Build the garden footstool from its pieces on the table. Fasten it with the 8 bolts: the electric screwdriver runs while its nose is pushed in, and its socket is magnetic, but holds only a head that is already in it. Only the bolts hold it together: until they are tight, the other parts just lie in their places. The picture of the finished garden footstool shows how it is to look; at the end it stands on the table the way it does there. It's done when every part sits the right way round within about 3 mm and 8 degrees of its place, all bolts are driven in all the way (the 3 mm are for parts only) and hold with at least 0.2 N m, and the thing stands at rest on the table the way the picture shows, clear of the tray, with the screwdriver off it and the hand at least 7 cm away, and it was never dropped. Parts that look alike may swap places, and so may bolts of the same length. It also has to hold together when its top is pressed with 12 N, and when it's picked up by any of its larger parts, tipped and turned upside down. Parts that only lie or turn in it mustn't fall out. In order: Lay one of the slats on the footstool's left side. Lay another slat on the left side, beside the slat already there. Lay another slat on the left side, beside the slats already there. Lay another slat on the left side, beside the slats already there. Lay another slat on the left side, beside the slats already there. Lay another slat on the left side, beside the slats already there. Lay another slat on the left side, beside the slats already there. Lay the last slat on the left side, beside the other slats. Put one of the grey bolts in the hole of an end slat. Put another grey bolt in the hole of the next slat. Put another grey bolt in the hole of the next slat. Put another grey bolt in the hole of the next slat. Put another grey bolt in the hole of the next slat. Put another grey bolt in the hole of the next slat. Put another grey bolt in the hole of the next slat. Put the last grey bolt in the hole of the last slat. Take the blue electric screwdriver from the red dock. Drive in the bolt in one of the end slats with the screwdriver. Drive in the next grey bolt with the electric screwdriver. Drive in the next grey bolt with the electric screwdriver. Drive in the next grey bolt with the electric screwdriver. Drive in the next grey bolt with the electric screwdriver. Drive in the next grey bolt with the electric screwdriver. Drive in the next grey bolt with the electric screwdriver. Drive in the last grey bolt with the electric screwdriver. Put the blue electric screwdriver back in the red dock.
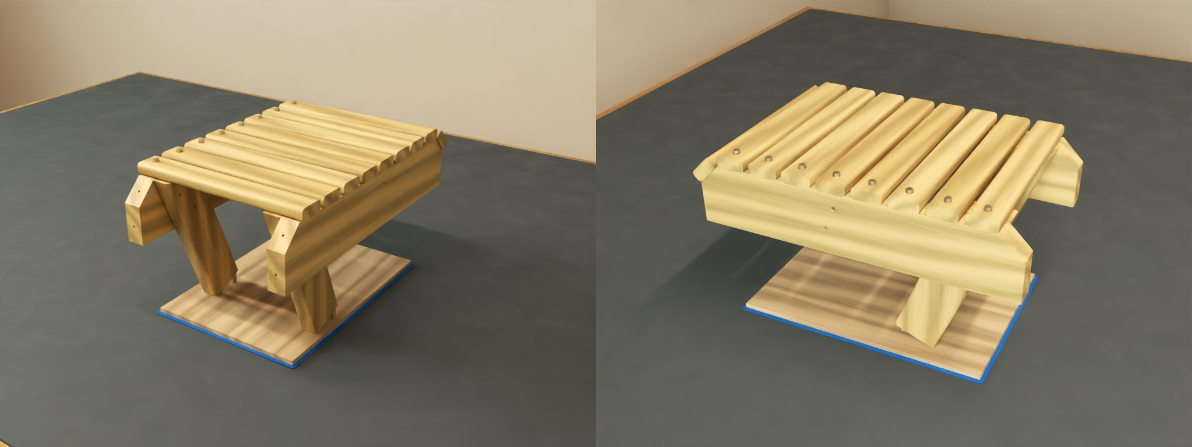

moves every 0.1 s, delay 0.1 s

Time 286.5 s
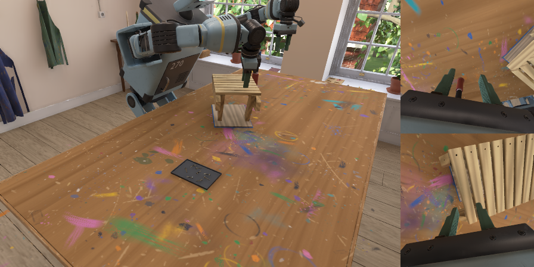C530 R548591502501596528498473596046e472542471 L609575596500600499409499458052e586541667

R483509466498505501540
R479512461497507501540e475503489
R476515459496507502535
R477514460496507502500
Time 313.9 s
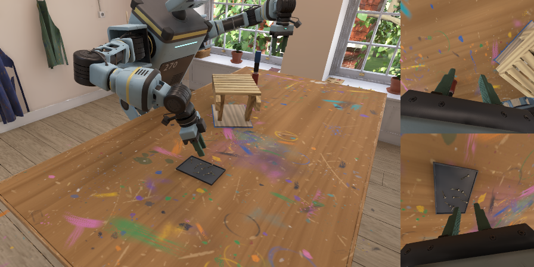C530 R506628432543589513503485599030e412562451 L602575586500600499409499458052e579540657

R501508501495481477500
R501510502494482477500
R500512500493485480500
R499515499495491487500
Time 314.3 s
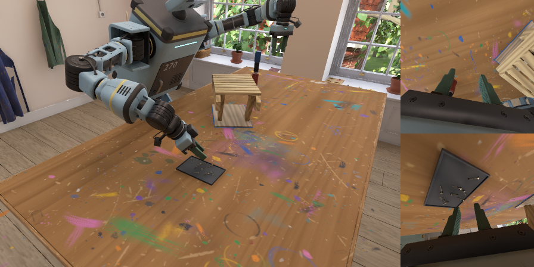C530 R506632433565573519474497597030e404568453 L602575586500600499409499458052e579540657

R498515499
R499510500
R500504501
hold
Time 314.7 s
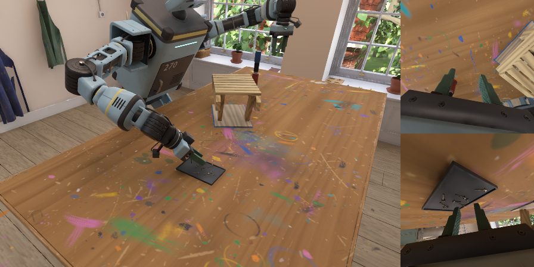C530 R506637433568570520472500596030e404570454 L602575586500600499409499458052e579540657

hold
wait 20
R500500500500500500484
hold
hold
